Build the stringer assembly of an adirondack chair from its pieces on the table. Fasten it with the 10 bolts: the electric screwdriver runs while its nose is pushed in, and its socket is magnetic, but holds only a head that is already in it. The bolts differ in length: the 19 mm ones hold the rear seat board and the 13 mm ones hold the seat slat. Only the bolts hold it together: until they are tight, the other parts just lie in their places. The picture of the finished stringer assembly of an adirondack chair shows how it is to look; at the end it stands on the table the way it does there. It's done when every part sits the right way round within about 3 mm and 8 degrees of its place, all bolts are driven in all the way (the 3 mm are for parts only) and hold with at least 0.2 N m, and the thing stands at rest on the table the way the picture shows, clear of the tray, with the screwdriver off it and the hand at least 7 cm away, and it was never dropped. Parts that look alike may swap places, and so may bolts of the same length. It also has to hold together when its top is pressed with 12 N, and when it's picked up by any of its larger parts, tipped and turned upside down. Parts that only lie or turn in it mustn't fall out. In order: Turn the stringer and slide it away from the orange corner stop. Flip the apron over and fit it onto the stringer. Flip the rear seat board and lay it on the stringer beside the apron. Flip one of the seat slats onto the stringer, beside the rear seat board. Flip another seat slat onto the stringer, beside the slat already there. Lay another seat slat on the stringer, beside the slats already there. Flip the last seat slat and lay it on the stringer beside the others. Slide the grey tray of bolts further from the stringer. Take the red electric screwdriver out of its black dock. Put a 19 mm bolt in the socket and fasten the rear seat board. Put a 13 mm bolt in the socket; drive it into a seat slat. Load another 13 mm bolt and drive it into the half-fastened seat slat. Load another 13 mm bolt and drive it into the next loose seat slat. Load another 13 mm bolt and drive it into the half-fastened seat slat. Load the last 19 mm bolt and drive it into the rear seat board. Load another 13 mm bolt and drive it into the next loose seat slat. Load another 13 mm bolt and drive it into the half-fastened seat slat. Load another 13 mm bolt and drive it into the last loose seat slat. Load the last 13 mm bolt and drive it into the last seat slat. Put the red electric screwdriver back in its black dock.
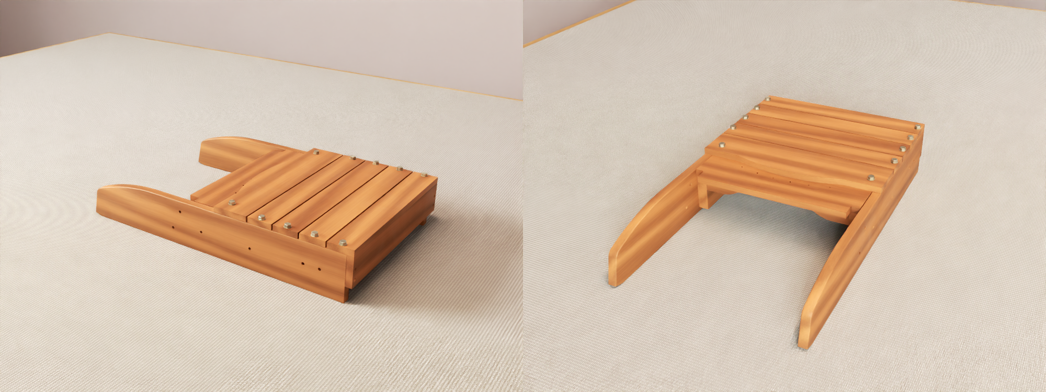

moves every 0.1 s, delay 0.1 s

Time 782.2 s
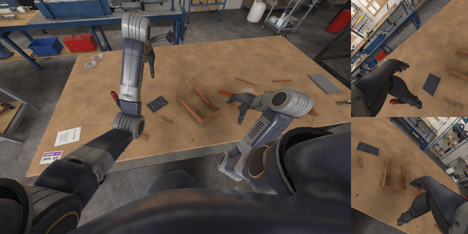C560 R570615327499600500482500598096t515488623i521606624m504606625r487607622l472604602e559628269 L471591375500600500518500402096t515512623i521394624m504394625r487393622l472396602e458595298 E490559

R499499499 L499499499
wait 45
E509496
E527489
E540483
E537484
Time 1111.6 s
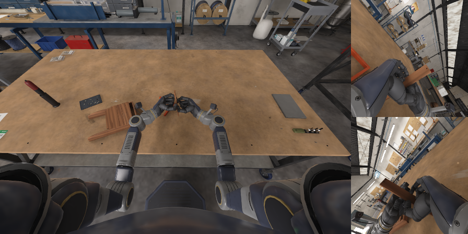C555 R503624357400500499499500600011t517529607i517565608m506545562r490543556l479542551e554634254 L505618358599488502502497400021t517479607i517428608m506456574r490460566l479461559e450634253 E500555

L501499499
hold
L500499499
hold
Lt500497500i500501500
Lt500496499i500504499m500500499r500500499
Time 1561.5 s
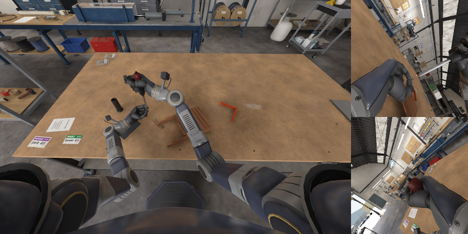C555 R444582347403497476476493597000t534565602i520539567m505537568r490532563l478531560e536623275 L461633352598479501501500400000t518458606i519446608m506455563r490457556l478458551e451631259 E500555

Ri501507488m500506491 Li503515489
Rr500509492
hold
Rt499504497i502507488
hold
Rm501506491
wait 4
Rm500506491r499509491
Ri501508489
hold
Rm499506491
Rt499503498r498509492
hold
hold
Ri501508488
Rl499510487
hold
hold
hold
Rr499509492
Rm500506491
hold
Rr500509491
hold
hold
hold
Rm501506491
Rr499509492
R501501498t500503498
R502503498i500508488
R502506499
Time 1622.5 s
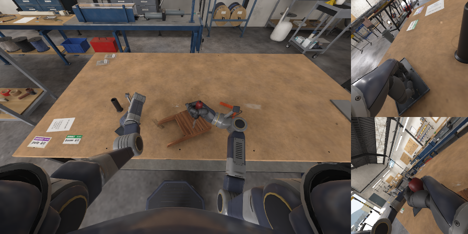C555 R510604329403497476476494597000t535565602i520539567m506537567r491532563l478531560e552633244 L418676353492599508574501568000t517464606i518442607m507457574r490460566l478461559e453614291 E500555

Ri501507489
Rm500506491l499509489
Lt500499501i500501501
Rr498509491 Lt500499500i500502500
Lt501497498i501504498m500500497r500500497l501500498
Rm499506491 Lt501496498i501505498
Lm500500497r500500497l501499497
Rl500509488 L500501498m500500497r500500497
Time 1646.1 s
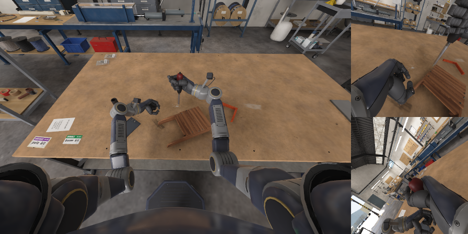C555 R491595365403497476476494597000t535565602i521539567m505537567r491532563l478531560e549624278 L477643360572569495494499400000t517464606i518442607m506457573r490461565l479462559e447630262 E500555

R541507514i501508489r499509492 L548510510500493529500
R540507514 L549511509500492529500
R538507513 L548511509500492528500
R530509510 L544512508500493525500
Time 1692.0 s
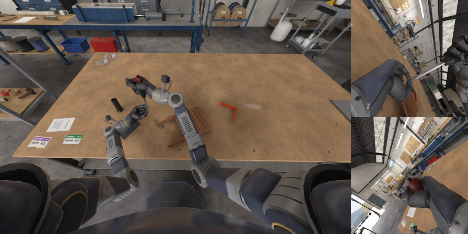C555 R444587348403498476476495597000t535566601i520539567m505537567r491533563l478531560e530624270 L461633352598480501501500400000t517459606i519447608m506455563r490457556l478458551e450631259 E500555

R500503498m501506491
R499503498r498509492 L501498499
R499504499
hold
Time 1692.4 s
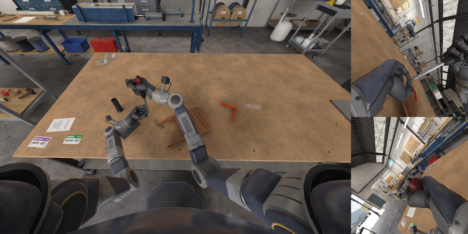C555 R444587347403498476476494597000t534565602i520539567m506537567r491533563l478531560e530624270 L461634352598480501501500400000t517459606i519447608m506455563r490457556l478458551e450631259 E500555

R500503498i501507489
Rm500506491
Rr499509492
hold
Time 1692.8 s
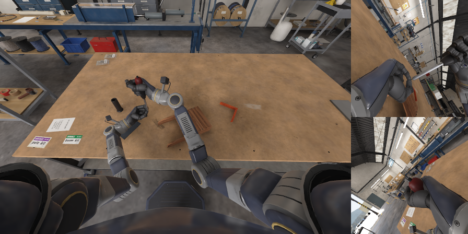C555 R444588347403499476476494597000t535565602i520539567m506537567r490533563l478531560e531624270 L461634352598480501501500400000t516459606i519447608m506455563r490457556l478458551e450631259 E500555

Rm499506491
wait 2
R501503498l499511488
R500505498i501508490
R500506498
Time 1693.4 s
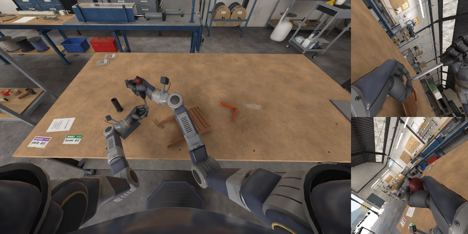C555 R444588347403499476476494597000t535565602i520539567m505537567r491533563l478531560e531624270 L461634352598480501501500400000t516459606i519447608m506455563r490457556l478458551e450631259 E500555

R500505498
R500505498t500502498
hold
hold
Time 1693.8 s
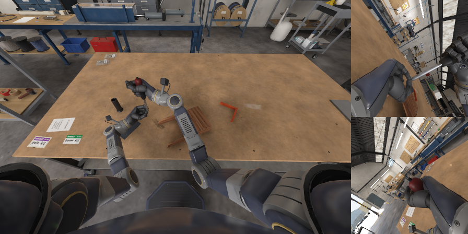C555 R443589347403499476476494597000t535565602i520539567m505537567r491533563l478531560e531624270 L461634352598479501501500400000t516459606i519447608m506455563r490457556l478458551e450631259 E500555

R501502497
Ri502507489
Rt499502499
hold
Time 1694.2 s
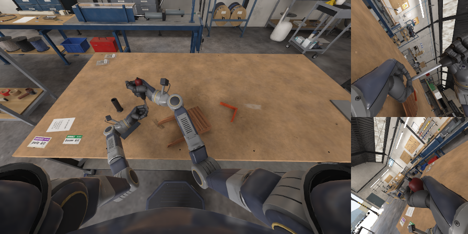C555 R443589347403500476476494597000t535565601i520539567m505537567r491533563l478531560e531624270 L461634352598479501501500400000t517459606i519447608m506455563r490457556l478458551e450631259 E500555

R501500498m500507491
R502498499
R503498499i501507489
R503498499
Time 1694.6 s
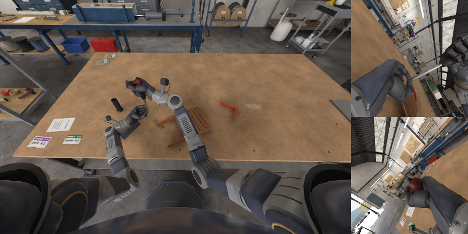C555 R444589347403499476476494597000t535565601i521539567m505537567r491533563l478531560e531624270 L461633352598479501501500400000t517459606i519447608m506455563r490457556l478458551e450631259 E500555

hold
Ri500507489
hold
hold
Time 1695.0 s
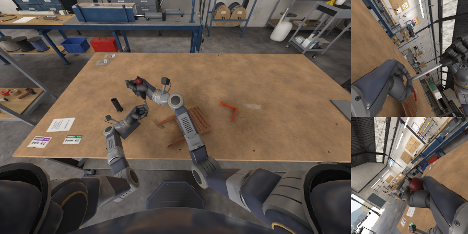C555 R444588347403498476476494597000t535565601i520539567m505537567r491533563l478531560e531624270 L461633352598480501501500400000t517459606i519447608m506455563r490457556l478458551e450631259 E500555

Rr500509492 Li503514490
Lt502488492i502511492
Lt502490494i502509494
Rr499509492 Lt501492496i501507496
Rl499510487 L501499499t501494497i501505497
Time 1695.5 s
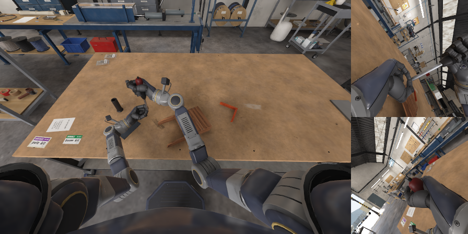C555 R444588347403498476476494597000t535565601i520539567m505537567r491533563l478531560e531624270 L461633352598480501501500400000t518459606i519447608m506455563r490457556l478458551e450631259 E500555

Rt499503499 L501503499t501495497
L500507499i501504497
L500511499t500496498i500503498
L501512499
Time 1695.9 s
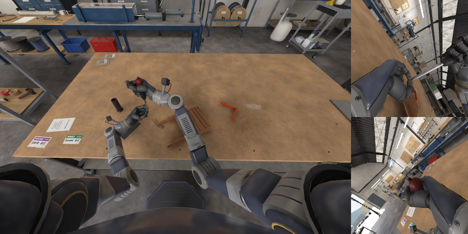C555 R444589347403498476476494597000t535565602i520539567m505537567r491533563l478531560e531625270 L461635352598480501501500400000t518460607i520447608m506455563r490457556l478458551e450631260 E500555

L501511499m500500501
L500508498r500500501l500500501
L500504498i500502499m500500502r500501501
Ri501507489 L501498499r500501501
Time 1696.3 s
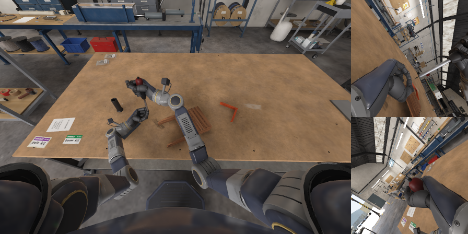C555 R444589347403498476476495597000t535565602i520539567m505537567r491533563l478531560e531625270 L461640352598479501501500400000t518458606i520448607m506455564r490457557l478458552e450631261 E500555

Rr498509492l500511487 Lr500501501
Ll501501501
hold
Lm500500501
hold
Rr499509492 L501500499
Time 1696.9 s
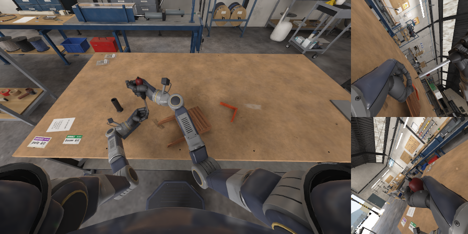C555 R444589347403498476476495597000t535565602i520539567m505537567r490533563l478531560e531625270 L461640352598480501501500400000t518458606i519448607m506455565r490458558l479459553e450631261 E500555

L501502499
Lr500500501
hold
hold
Rt499503497
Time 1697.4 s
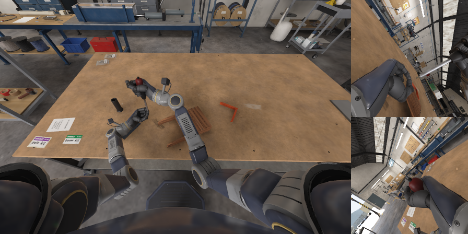C555 R444589347403498476476495597000t535566601i520539567m505537567r491533563l478531560e531625270 L461640352598480501501500400000t518458606i519448607m506455566r490458559l479459553e450631261 E500555

hold
hold
hold
hold
Rt499503499l499510488
Rm501506491
hold
Rr500509492
Rt499503498
hold
Rm500506490r499509492
hold
hold
Rm499506491
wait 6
Rr498509492
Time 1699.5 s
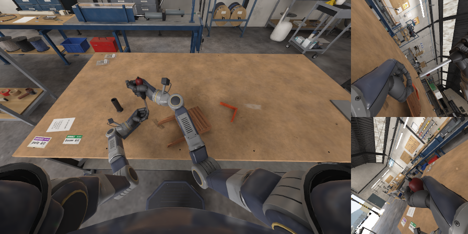C555 R444589347403498476476495597000t535565602i520539567m505537567r491533563l478531560e531625270 L461640352598480501501500400000t518458606i519448607m506455566r490458559l479459553e450631261 E500555

hold
Rl500511487
R501497499 L499499499
R502496499 L496499499
R505494498r499509492 L492499499
R509494497m500506491 L490499498
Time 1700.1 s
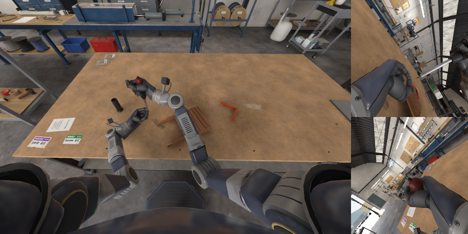C555 R444588347403498476476495597000t535565602i520539567m505537567r490533563l478531560e531624270 L460640352598480501501500400000t518458606i519448607m506455566r490458559l479459553e449630262 E500555

R519496496 L489499498500500501500
R529499496 L491499498500500503500t500498499m500501501
R538502495 L499499496501501509500
R543505494 L509498493501502515500l500500501
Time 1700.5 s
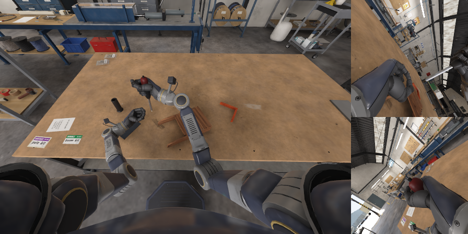C555 R452587346403498477477495597000t535565602i520539567m505537567r491533563l478531560e534626268 L456640351598481501501500400000t518458606i519448607m506456566r490458559l479459553e448630263 E500555

R546506493 L521498490501502522500t500499499i500501500m500500502r500500502
R546506493 L530498488501502528500t500502500i499497501l500500502
R546506493 L536498487501502531500t500504500i499495501m500500507r500503504l500501506
R546506494 L539498487501503532500t500504500r500503504
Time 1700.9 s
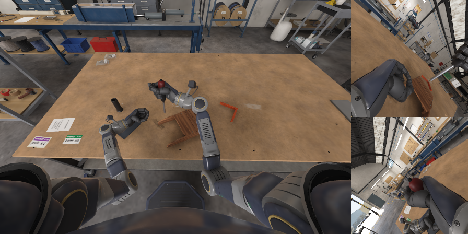C555 R471590344403498477477495597000t535565602i520539567m505537567r491533563l478531560e541629263 L463641348599513498498501400000t517459606i519448607m506456568r490458560l479459554e450632255 E500555

R545505494 L540498486501503532500t500504500i499496500m500500505
R545505494l499510488 L540499486502502532500i500497500r500500502
R546506493r500509492 L542501487501500530500
R546507493i502507489 L544503487500499528500t500501500r500499501
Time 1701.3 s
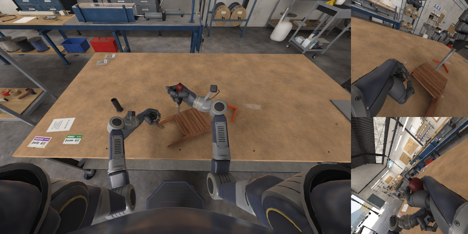C555 R491593342403498477477495597000t535565602i520539567m505537567r491533563l478531560e545631259 L479643343581558495494500400000t517464606i518442608m507457574r490461564l478461560e450633245 E500555

R546506494 L545506487500497526500r500499501
R545506494 L546508488500495524500
R544506493i501507489 L547508488500494523500
R544507494r499509492 L548508488500494523500
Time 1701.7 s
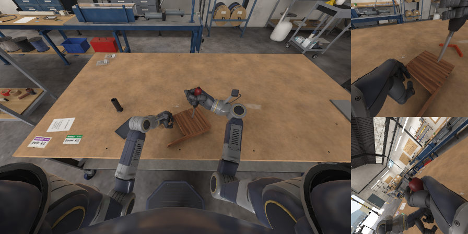C555 R510596340403498477477494597000t535565602i521539567m505537567r491533563l478531560e548632258 L498646338552585497499497400001t517464606i519441608m507456574r490460565l478460560e450633244 E500555

R544507494 L548509488500494523500
R542508494 L547510489500493522500
R534510495 L542511490500494520500
R524512496 L536511491500495518500
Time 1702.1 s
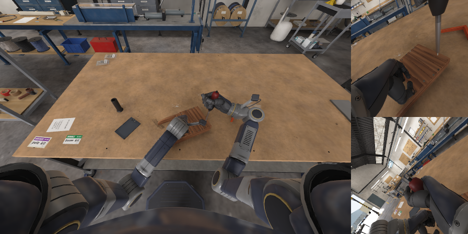C555 R530599338403498477477494597000t535565602i521539567m505537567r491533563l478531560e550631261 L518651333521598500509498400001t517465606i519441608m507456574r490460566l478460560e458631256 E500555

R513515497r498509492 L525511493500496513500
R504517498i500507489 L514512495500498507500
R499517498m501506491 L505513497500500503500
R498516498 L500512499500500501500
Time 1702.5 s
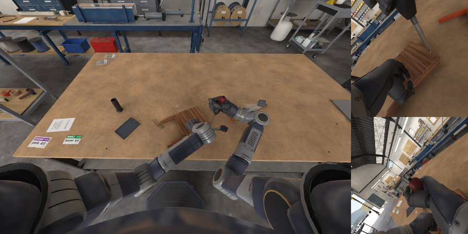C555 R537607339403498477477494597000t535565602i520539567m505537567r491533563l478531560e551631263 L530656332501600500514500401001t517465606i519441608m507456574r490460566l478460560e468627265 E500555

R499511499t499503497 L499509499
R499506499 L499505499
R499503499m500506491 L499502499
hold
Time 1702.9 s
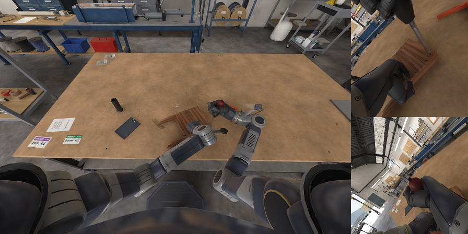C555 R537612337403498476476494597000t534566601i520539567m506537567r490533563l478531560e552631261 L530660330500600500515500401001t517465606i519441608m507456574r490460566l478460560e468627263 E500555

Rt499502499
R499498499i501507489r499509492
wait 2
Rt499502499m499506491
hold
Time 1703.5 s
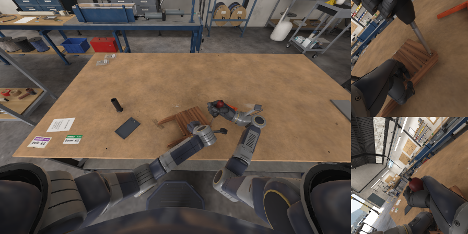C555 R537612337403498476476494597000t534566601i520539567m506537567r491533563l478531560e551631261 L530661330500600500515500401001t517465606i519441608m507456574r490460566l478460560e468627263 E500555

Rl500511487
Rt499502499
hold
Rr500509492
hold
Rt499502499
hold
Rm500506491
hold
Rr499509492
hold
